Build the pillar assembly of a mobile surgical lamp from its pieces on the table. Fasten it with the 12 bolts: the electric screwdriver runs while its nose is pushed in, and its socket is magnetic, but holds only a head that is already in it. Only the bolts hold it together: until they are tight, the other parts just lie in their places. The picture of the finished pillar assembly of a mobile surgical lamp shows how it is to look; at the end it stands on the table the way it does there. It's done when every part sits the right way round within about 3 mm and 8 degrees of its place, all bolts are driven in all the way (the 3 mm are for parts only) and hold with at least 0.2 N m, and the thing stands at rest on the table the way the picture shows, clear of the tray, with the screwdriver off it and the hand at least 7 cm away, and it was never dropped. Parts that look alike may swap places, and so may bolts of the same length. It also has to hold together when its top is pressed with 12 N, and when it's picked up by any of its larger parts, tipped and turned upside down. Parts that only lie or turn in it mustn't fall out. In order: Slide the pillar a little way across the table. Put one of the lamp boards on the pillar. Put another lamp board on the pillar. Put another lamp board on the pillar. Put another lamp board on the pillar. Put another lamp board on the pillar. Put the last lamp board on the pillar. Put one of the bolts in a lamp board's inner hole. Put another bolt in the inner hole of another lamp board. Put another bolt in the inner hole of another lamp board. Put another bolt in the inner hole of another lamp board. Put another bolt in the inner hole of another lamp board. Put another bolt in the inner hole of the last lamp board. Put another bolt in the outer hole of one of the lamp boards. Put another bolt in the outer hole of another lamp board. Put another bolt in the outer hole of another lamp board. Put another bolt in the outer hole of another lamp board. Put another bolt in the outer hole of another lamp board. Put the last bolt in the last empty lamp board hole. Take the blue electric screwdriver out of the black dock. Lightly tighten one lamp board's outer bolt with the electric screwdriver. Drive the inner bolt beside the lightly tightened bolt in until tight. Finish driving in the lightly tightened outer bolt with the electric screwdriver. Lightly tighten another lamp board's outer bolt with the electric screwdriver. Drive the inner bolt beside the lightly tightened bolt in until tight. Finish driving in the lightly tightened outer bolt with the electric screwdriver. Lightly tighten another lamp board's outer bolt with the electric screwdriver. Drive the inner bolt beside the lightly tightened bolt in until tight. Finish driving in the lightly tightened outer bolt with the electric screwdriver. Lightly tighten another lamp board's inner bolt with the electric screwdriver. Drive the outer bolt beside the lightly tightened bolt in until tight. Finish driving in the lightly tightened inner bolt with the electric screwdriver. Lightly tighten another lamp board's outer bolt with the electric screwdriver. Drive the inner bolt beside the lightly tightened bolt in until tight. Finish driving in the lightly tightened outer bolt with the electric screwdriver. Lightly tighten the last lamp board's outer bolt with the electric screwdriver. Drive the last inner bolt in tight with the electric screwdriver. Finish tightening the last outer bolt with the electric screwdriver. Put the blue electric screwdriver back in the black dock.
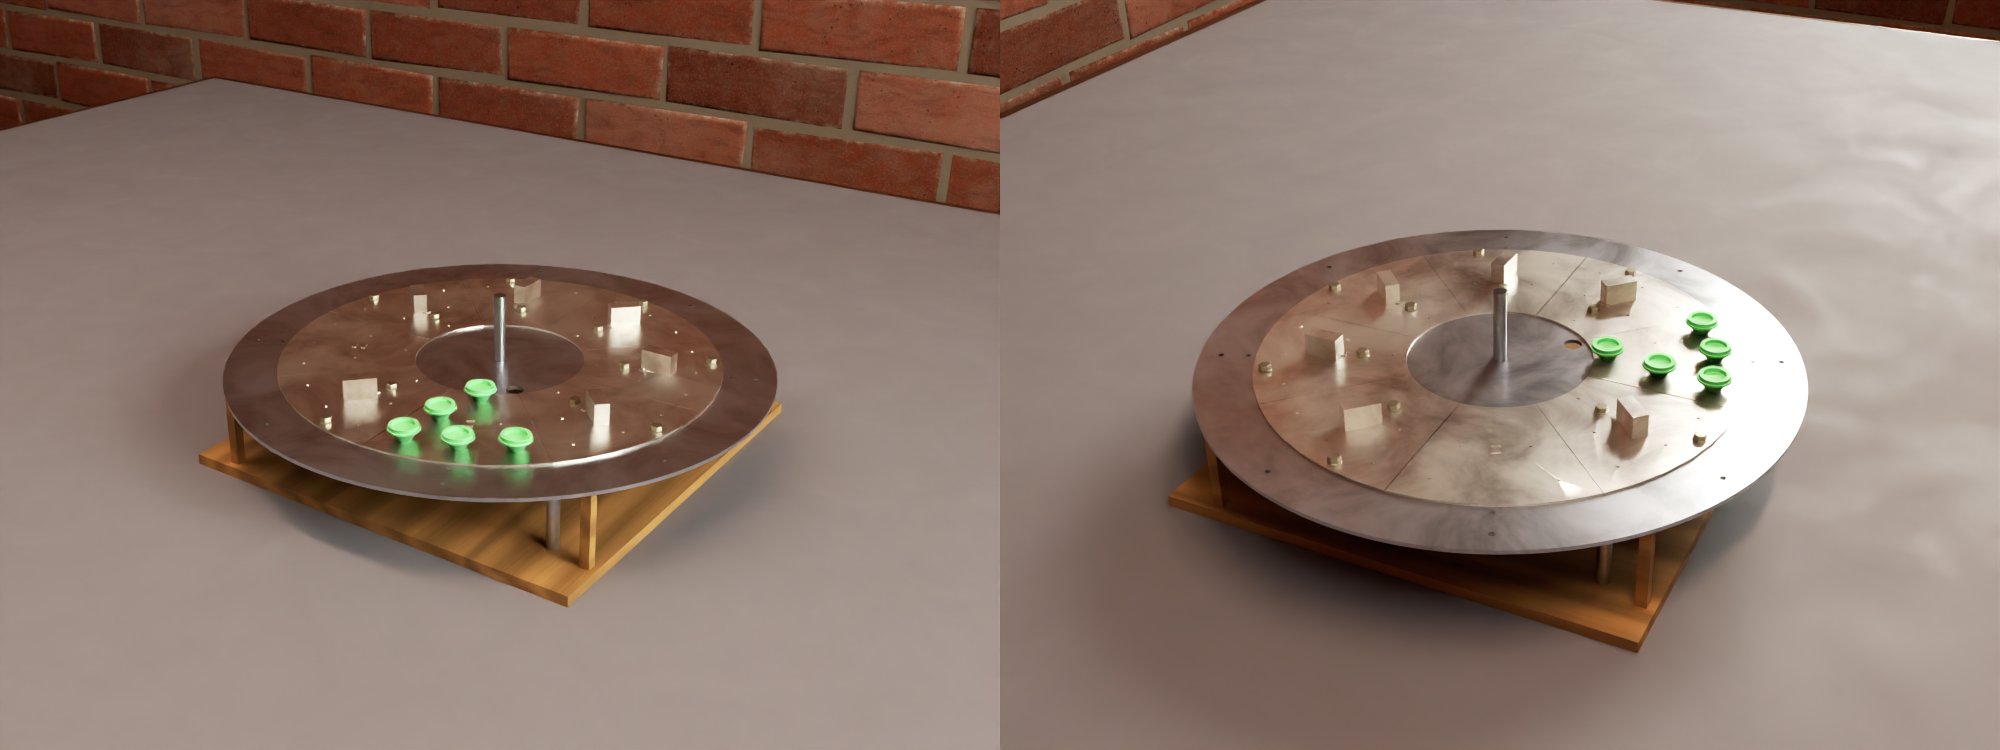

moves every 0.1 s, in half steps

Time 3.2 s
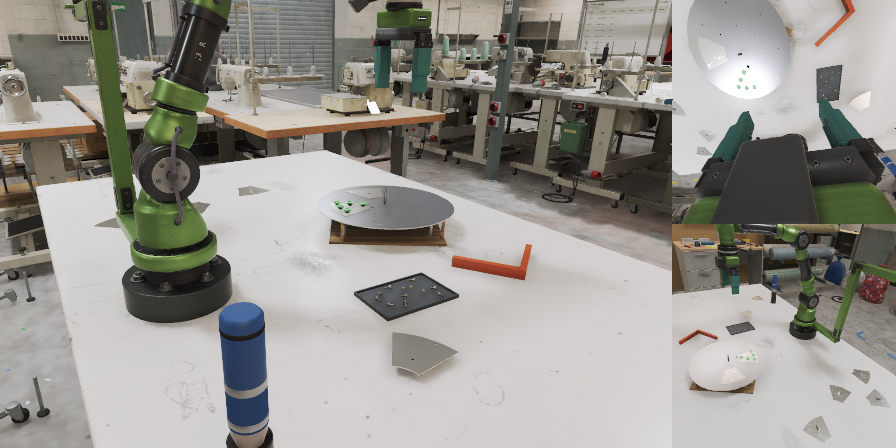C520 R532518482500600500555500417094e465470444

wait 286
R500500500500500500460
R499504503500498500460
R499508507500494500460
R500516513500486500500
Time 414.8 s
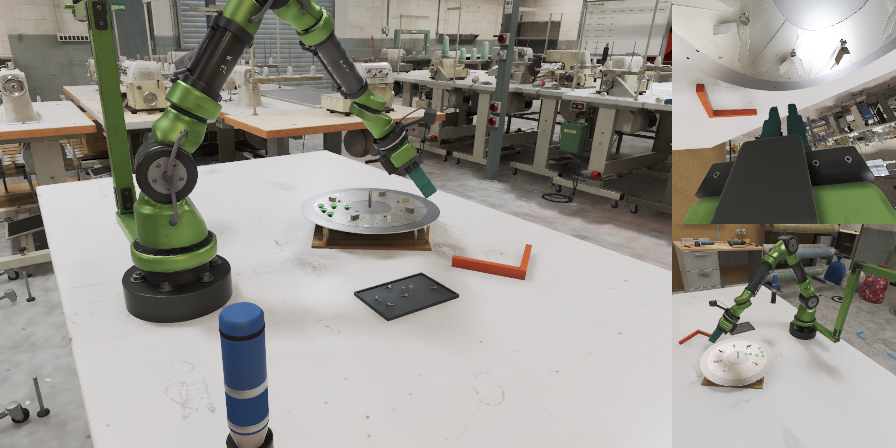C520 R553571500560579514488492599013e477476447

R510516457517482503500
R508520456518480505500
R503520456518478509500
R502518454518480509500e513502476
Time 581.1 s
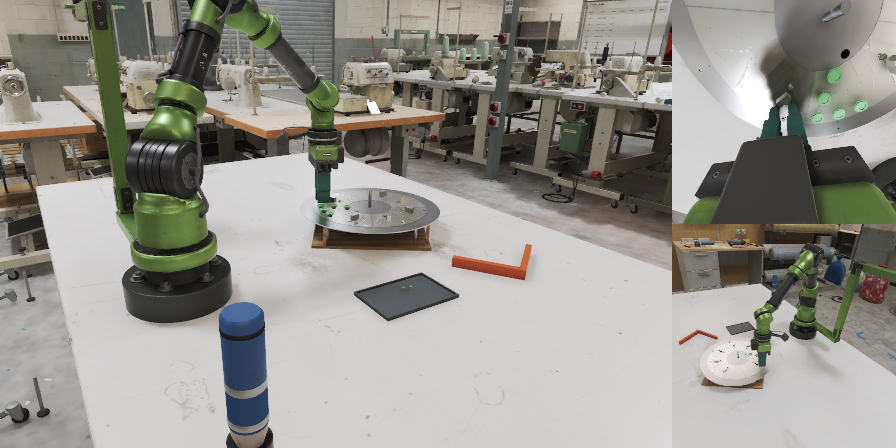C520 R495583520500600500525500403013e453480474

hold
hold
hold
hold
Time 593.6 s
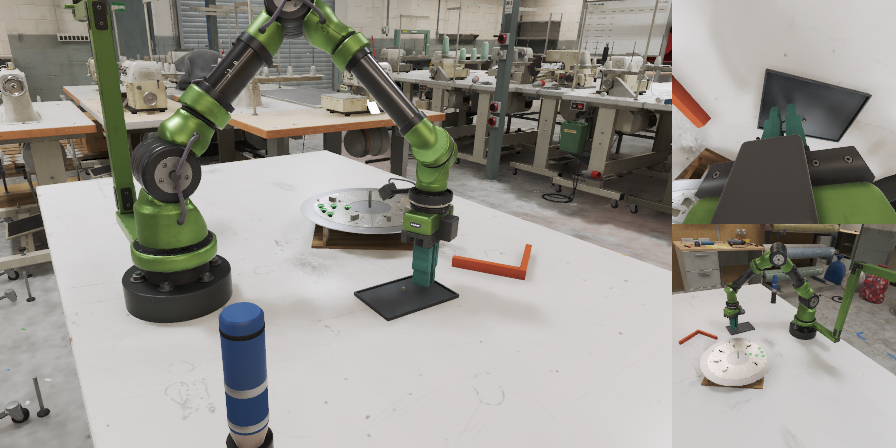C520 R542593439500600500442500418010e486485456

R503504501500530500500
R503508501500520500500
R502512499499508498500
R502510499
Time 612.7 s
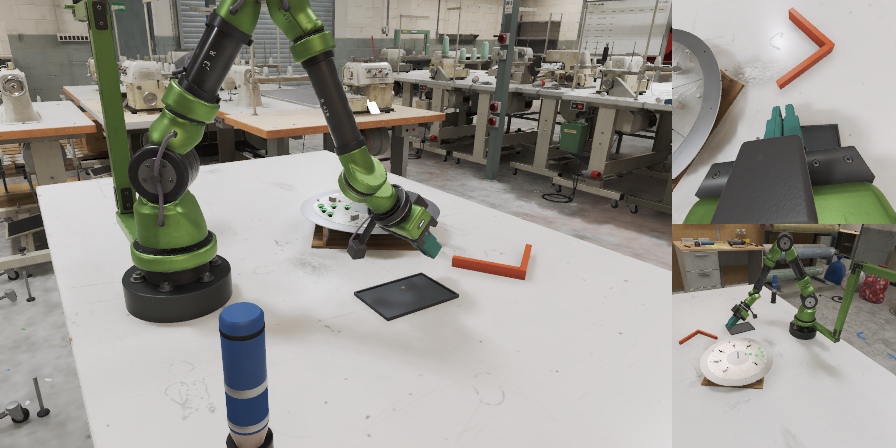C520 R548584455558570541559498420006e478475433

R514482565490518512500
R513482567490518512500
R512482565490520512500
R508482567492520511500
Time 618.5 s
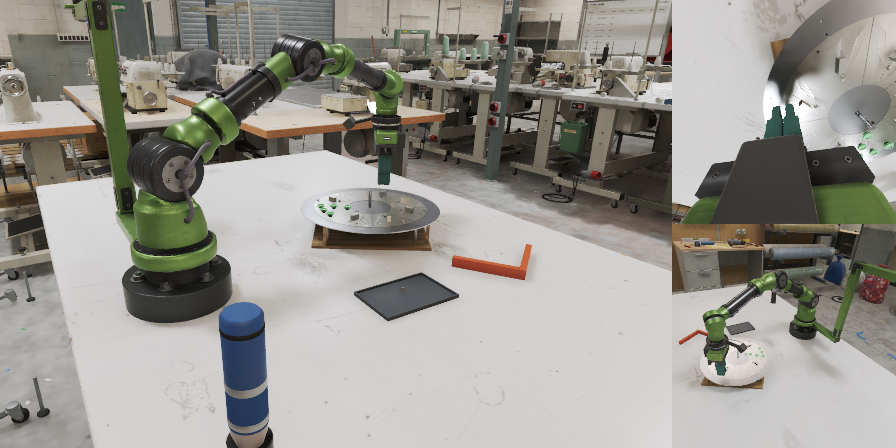C520 R532579541500600500499500400006e486505480

R503512501
R502514499
R502514499
R502510499
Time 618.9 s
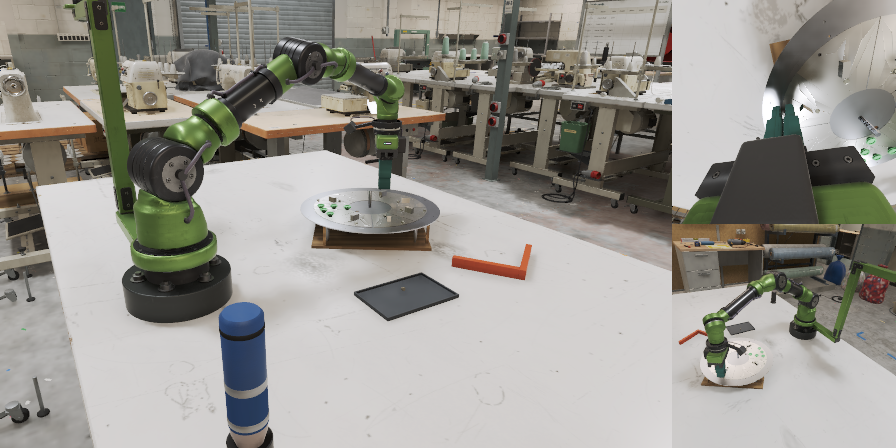C520 R532581541500600500499500400006e487506480

hold
R500502500
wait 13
R500502500
hold
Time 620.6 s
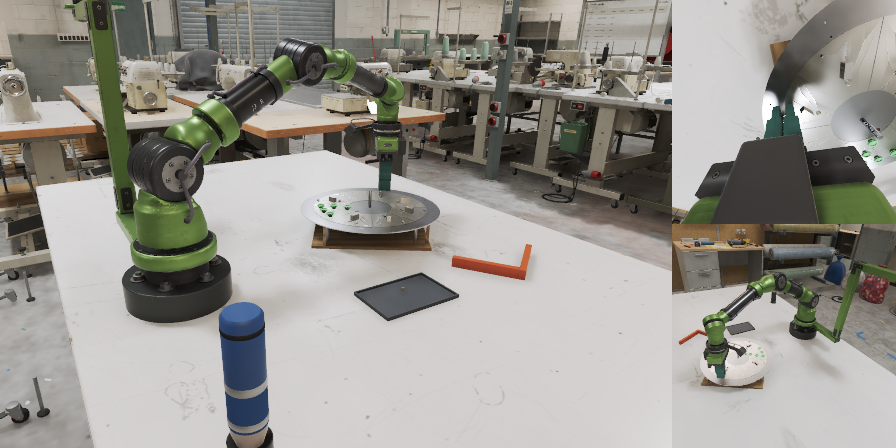C520 R532582541500600500499500400006e487506480

R498504501
R498504501
R498504501
hold
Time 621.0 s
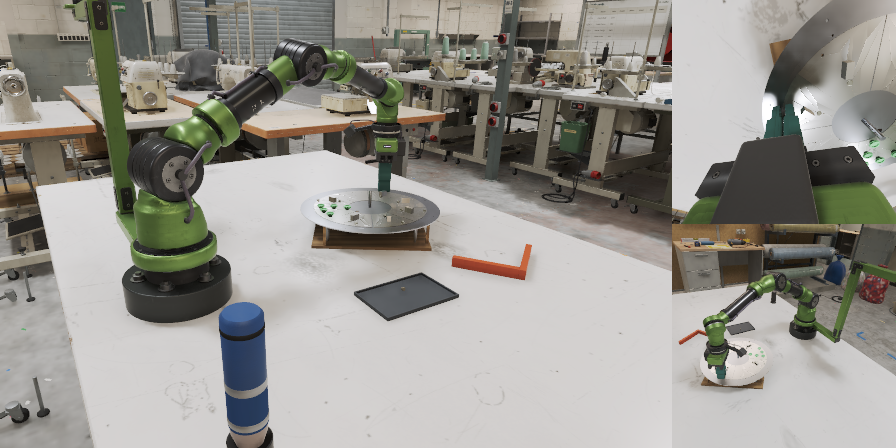C520 R532583541500600500499500400006e487506480

R500502500
R502502499
hold
hold
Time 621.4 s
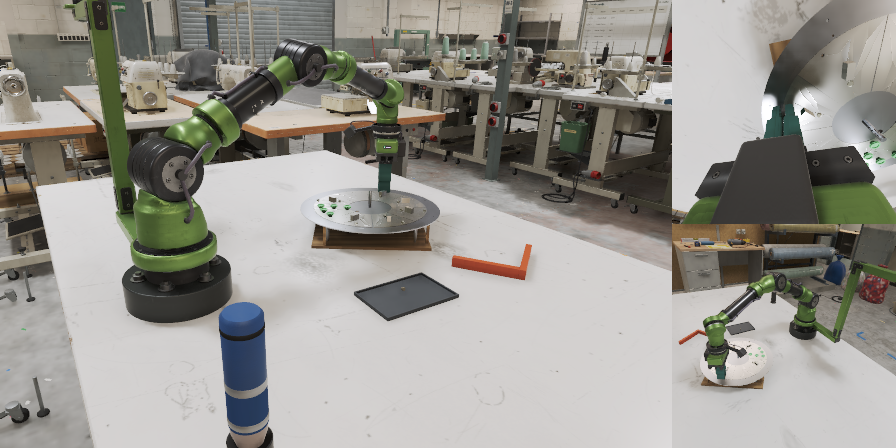C520 R532584541500600500499500400006e487506480

hold
hold
hold
hold
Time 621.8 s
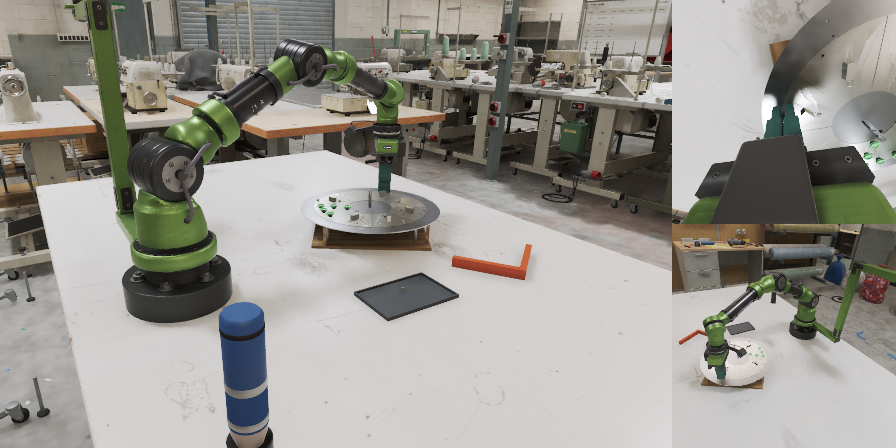C520 R532584541500600500499500400006e487506480

hold
hold
hold
R499500498
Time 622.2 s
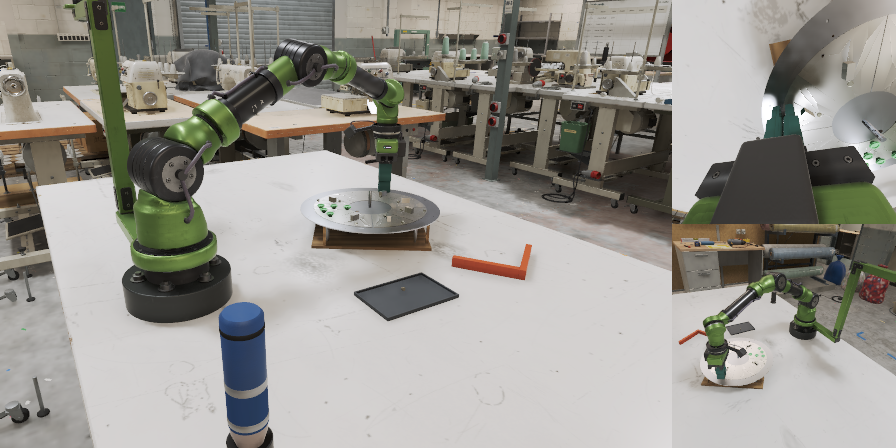C520 R532583541500600500499500400006e487506480

hold
R499500498
R499500498500500500514
R499500498500500500507
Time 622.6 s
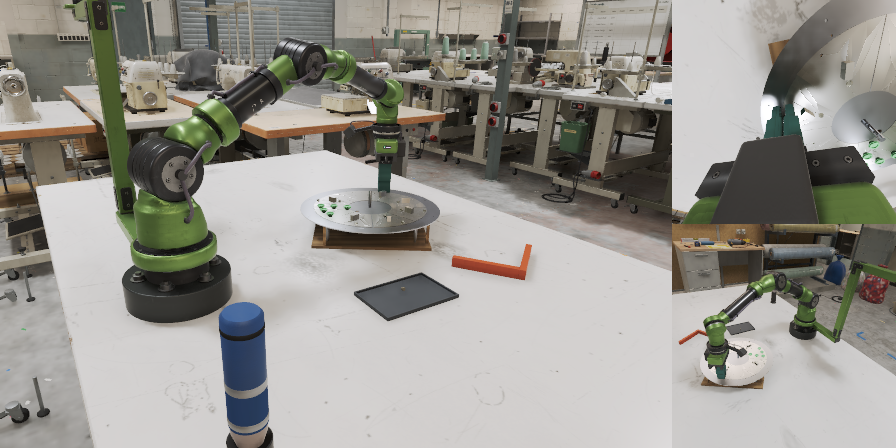C520 R532583541500600500499500400006e487506480

hold
hold
hold
hold
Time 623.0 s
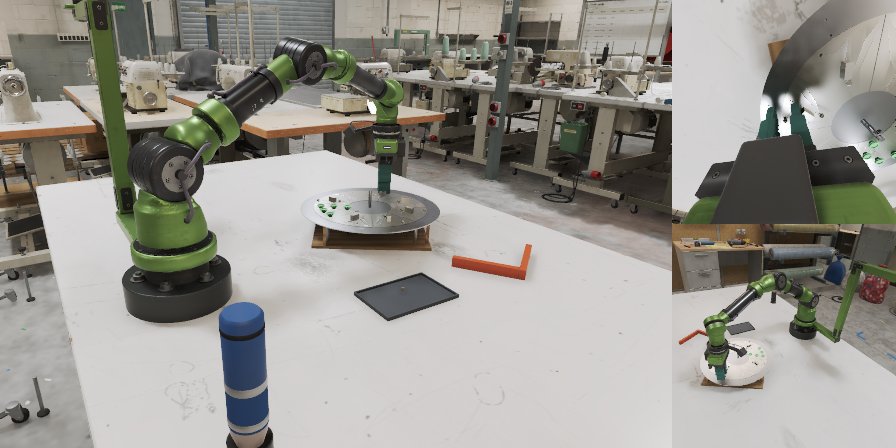C520 R532583540500600500499500400020e487506480

hold
hold
hold
hold
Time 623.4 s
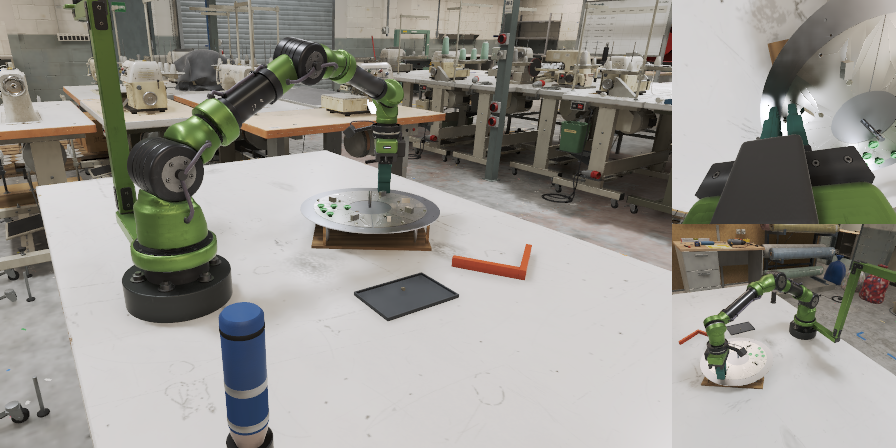C520 R532583540500600500499500400013e487506480

hold
hold
hold
hold
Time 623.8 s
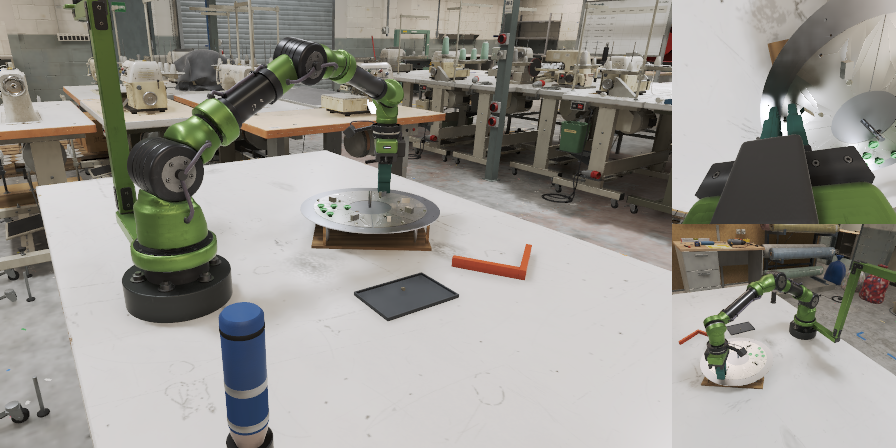C520 R532583540500600500499500400013e487506480

hold
hold
hold
hold
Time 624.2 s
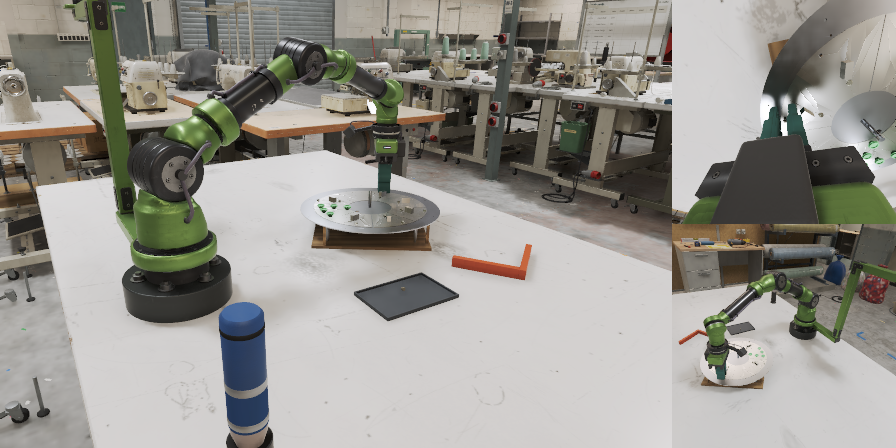C520 R532583540500600500499500400013e487506480

hold
hold
hold
hold
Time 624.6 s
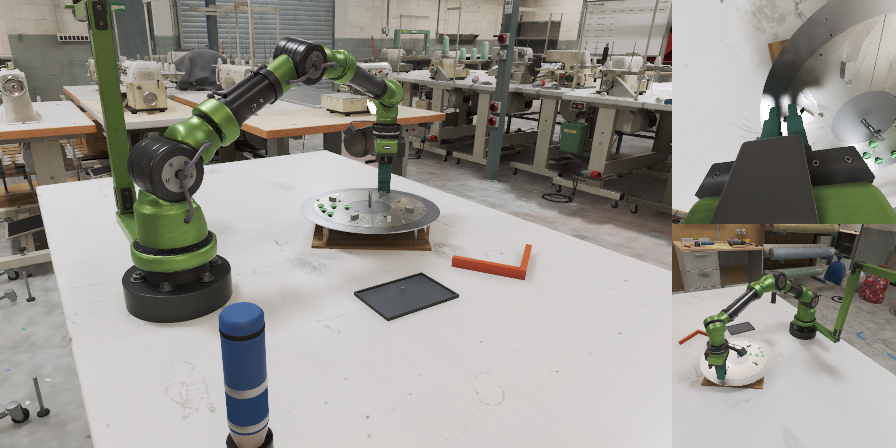C520 R532583540500600500499500400013e487506480

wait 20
R499496503
R499488503
R500480500
R506476495498498496500
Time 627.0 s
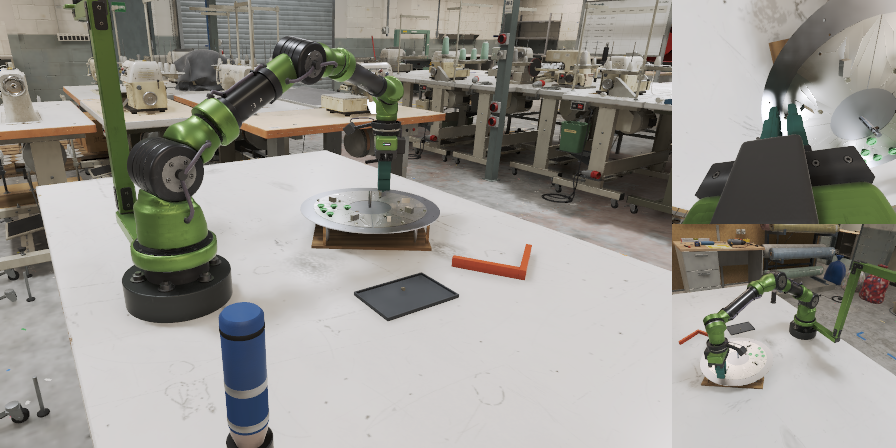C520 R532581541500600500499500400013e487505480

R510474488498498492500
R516474479498496483500
R525478465496494478500
R532480456495492471500
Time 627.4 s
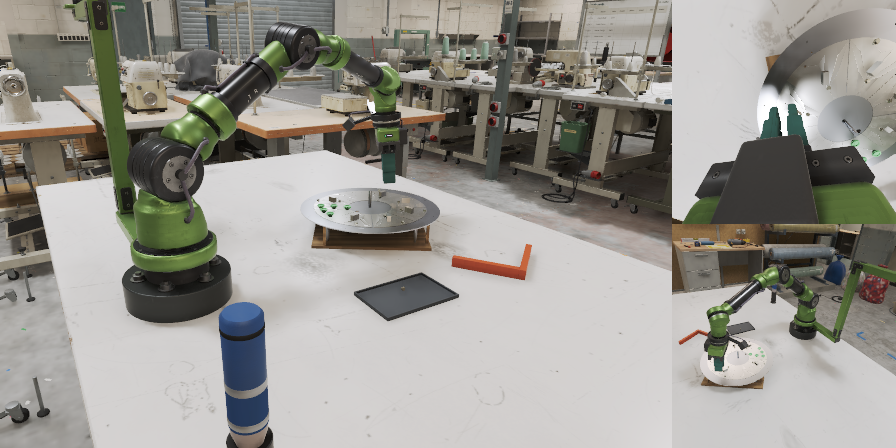C520 R535576536511599498502498400013e484498477

R537480448497490466500
R539480443498486465500
R540480440499484467500
R538482441500482469500
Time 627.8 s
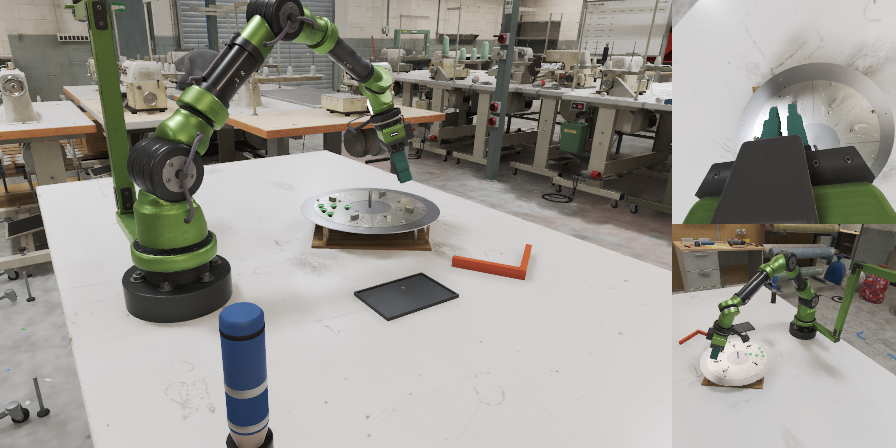C520 R544572524536593499511495401013e477487470

R534488443501480470500
R533494444503478474500
R533500444503476479500e491474460
R530504443502474481500
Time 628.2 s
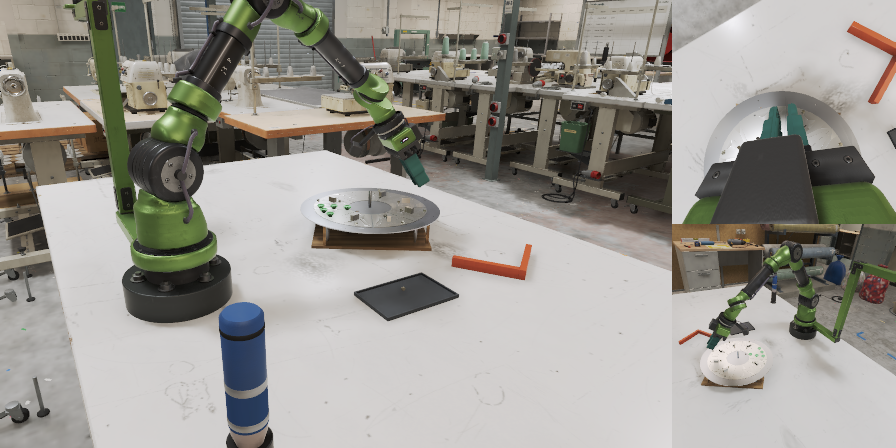C520 R551570511553584508526493404013e473480461

R526508443503470483500
R523510442504468485500
R522514440503468488500
R518516438502468490500
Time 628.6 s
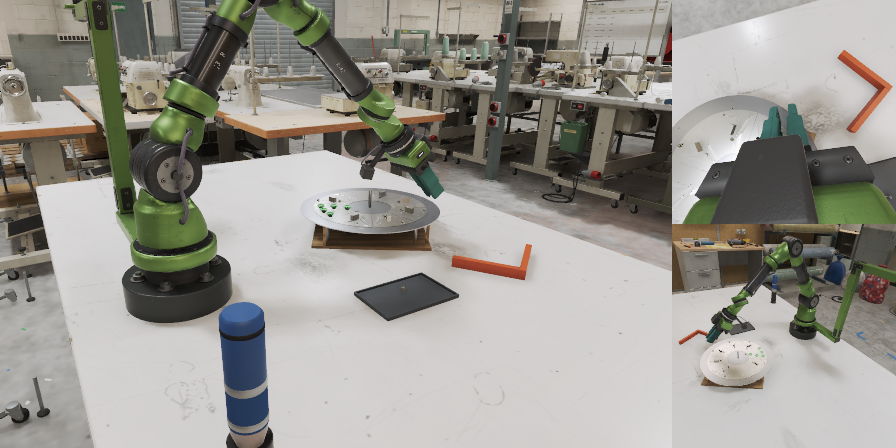C520 R557572498559577523547491412013e473476454

R513520436500468491500
R505520437502466490500
R499518438503464492500
R494516438503464492500
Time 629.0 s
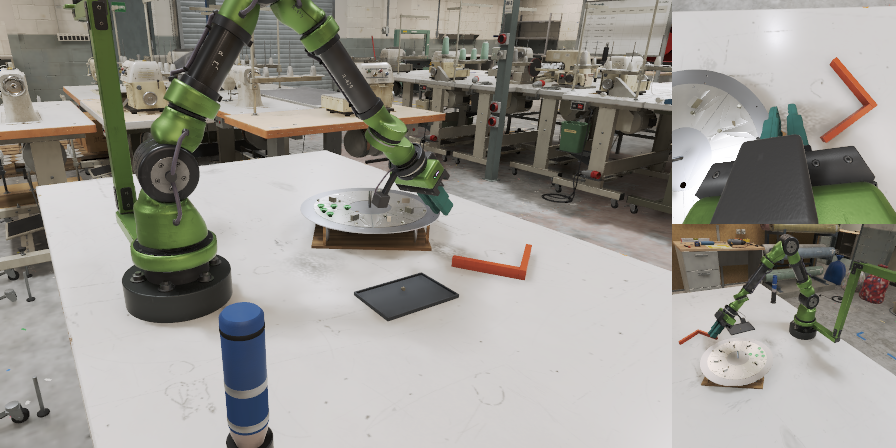C520 R558576484556573539567488427013e476476447

R490516443503464492500
R486514444505466491500
R483512446507466492500
R477510449508464494500
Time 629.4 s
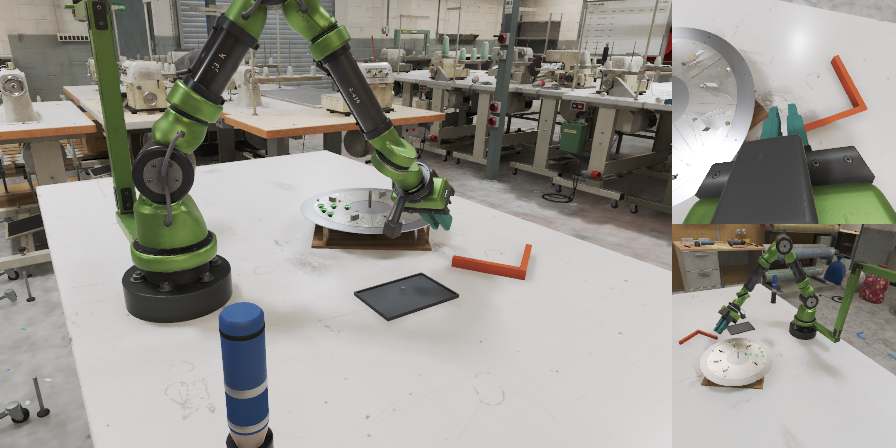C520 R555579472548568556583485446013e482478439

R476508452506464495500
R476508452507466496500
R471510450508464498500
R466512450507464501500
